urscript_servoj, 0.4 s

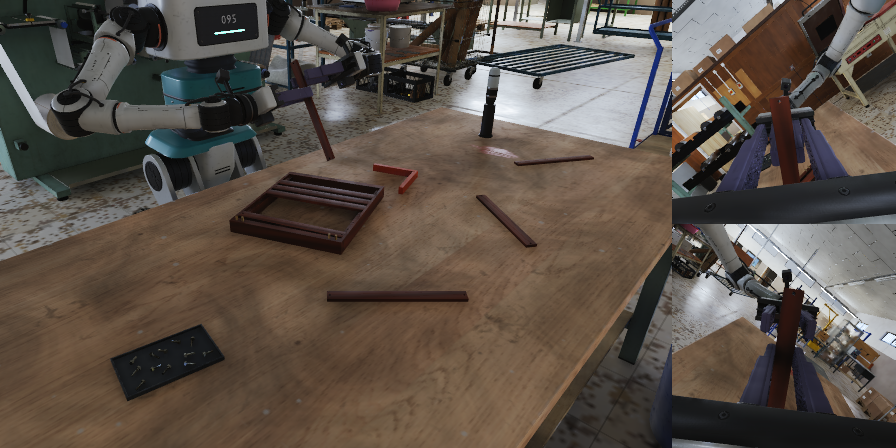R joints 50 49 -61 100 -26 46 -118, 449 -13 252, 0 100 0, 87 0 50, 23. L joints 48 50 -55 107 -33 44 -108, 430 6 286, -1 -100 0, -87 1 -49, 46. Torso joints 323. Base. Camera 1366 -863 559, -61 64 -47, 73 69 0
servoj([0.8640, 0.8633, -1.0562, 1.7509, -0.4605, 0.8001, -2.0623]) # right
rq_move(208) # right
servoj([0.8362, 0.8724, -0.9526, 1.8632, -0.5688, 0.7728, -1.8885]) # left
rq_move(163) # left
set_torso([0.323])
set_base([0.000, 0.000, 0.0000])

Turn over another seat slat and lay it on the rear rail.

rq_move(228) # right
servoj([0.8378, 0.8705, -0.9535, 1.8617, -0.5699, 0.7721, -1.8872]) # left
rq_move(242) # left
set_base([0.000, 0.000, -0.0002])
